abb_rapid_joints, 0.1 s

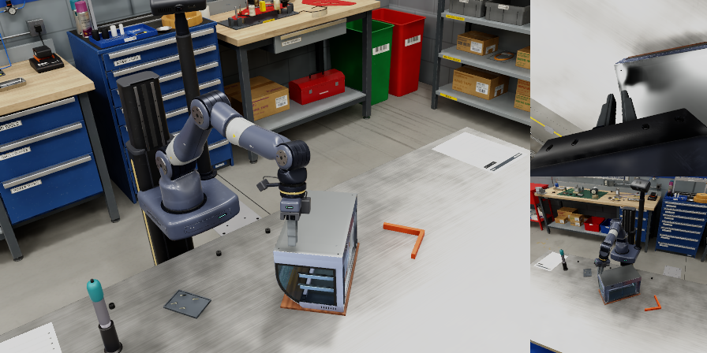R joints -7 51 39 -12 82 -38, 693 32 230, 17 -20 -97, -70 66 -26, 13. Torso joints 430. Base. Camera 1658 -604 1088, -75 44 -50, 55 83 -9
MoveAbsJ [-7.2,50.8,39.4,-12.4,81.6,-38.4], vmax, fine, tool0;
g_MoveTo 12.5;
Set_torso [430.0];
Set_base [0.0,0.0,0.0];

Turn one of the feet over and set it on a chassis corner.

MoveAbsJ [-6.9,42.4,51.9,-12.3,77.8,-26.9], vmax, fine, tool0;
g_MoveTo 16.5;
Set_base [0.0,-0.1,0.0];
